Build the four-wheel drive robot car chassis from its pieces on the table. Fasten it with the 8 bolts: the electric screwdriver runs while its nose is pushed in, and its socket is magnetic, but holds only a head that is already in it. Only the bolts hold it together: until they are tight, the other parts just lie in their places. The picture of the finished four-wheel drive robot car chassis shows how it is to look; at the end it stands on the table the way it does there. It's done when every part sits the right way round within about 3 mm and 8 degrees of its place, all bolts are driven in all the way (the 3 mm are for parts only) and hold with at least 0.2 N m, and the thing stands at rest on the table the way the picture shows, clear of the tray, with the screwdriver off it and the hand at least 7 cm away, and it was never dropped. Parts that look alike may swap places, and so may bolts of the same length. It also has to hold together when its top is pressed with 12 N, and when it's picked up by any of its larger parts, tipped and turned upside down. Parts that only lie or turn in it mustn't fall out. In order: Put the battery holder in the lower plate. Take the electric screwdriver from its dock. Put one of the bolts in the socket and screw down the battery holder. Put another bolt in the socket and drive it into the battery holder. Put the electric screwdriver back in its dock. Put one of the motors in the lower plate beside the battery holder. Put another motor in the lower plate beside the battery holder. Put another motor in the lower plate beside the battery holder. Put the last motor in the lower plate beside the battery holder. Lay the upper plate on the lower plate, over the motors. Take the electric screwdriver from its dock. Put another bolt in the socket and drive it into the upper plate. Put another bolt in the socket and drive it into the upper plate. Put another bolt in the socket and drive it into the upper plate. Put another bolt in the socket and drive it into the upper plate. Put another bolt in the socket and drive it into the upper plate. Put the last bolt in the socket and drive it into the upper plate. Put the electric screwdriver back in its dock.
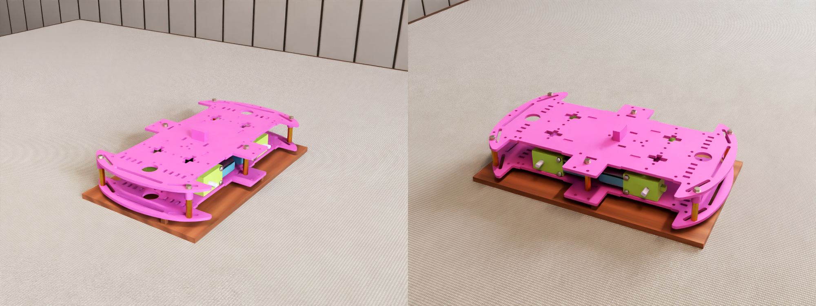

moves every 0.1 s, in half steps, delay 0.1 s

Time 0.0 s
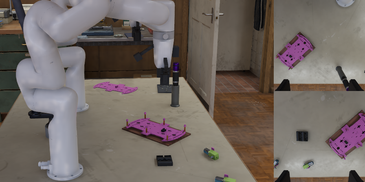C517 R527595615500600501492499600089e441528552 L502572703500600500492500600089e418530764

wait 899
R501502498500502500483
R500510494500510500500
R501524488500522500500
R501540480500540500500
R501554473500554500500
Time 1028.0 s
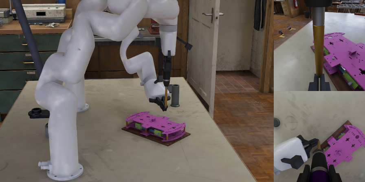C517 R536601689498600499500499400032e472540604 L534649693533541415407500464002e460534732

R498496499500504500500
R501496498500480500500
R502498499500466500500
R502498499500476500500
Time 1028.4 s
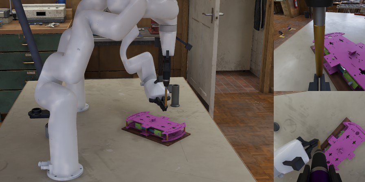C517 R536601689499600500503500400032e472540604 L534649692533541415407500464002e460534732

R500498500500502500500
R500498500500518500500
R500498500498512499500
hold
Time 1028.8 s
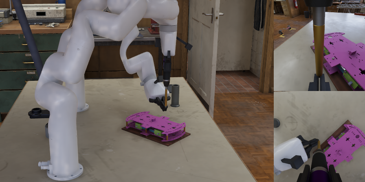C517 R536601689499600500502500400032e472540604 L534649693533541415407500464002e460534732

hold
hold
R500498500
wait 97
L500500500500500500514
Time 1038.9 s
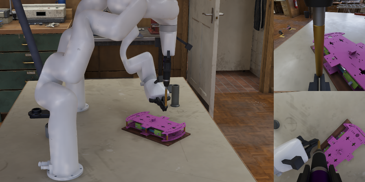C517 R536601689499600499502499400032e472540604 L534649692533541415407500464002e460534732

L500500500500500500506
hold
hold
R500496500
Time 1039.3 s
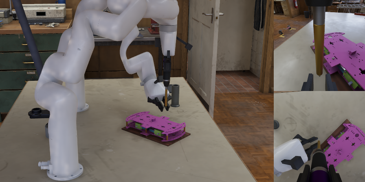C517 R536601689499600499502499400032e472540605 L534649693533541415407500464011e460534732

R500484500
R496472493
R482462473502500499500
R468466450505500497500 L499500504
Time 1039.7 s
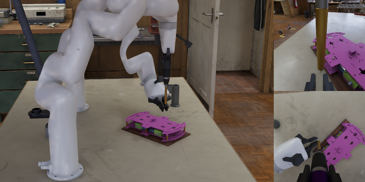C517 R534596686499600499502499400032e470538602 L534649692533541415407500464012e460534732

R458480433505500495500 L494500515
R450498423505500495500 L486494521504502501500
R450502416505500495500 L475476510512508501500
R452498417505502495500 L464456488520516501500
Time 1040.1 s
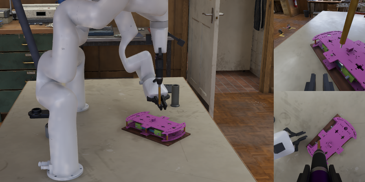C517 R524594670503600504502504400032e453527586 L531647695531544416406501466012e456531733

R447500418505502495500 L457442468528522503500
R447502420505500495500 L450444454532526504500
R449500420505500495500 L441456443536532503500
R453506428505500495500 L435480441540536504500
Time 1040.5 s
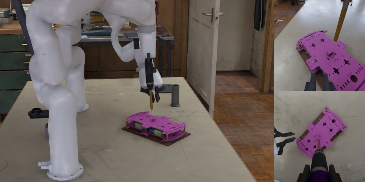C517 R512595652508599509501509400032e432526571 L520636686514563424401504486012e435526737

R466524450503500497500 L437512440540536506500
R479536470501500498500 L445536442534534505500
R492532490 L461548461522524504500
R500518500 L475546477514514504500
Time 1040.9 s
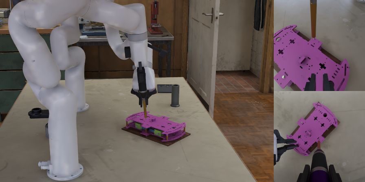C517 R507602644509599511502511401032e424527566 L508642675495580441401501510012e435526734

L490536489
L497522495
L499510502500500500500
hold
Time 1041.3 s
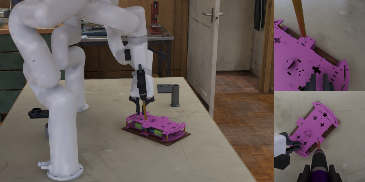C517 R507603645509599511502511401032e425527566 L507647674492582443401500513012e439527731

L500500500
hold
hold
hold
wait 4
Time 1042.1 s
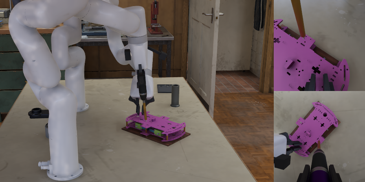C517 R508603645509599511502511401032e425527566 L507648674492582443401500513012e439527731

hold
hold
hold
hold
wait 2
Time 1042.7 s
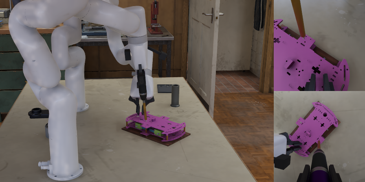C517 R508603645509599511502511401032e425527566 L507647674492582443401500513012e439527731

hold
hold
hold
hold
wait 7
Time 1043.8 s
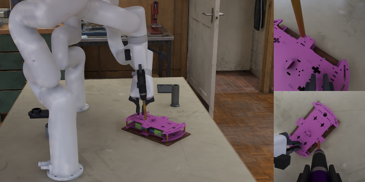C517 R508603645509599511502511401032e425527566 L507647674492582443401500513012e439527731

hold
hold
hold
hold
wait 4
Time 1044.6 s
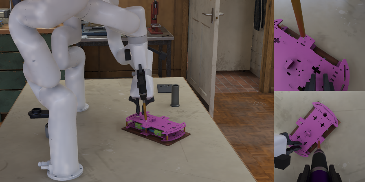C517 R508603645509599511502511401032e425527566 L507647674492582443401500513012e439527731

hold
hold
hold
hold
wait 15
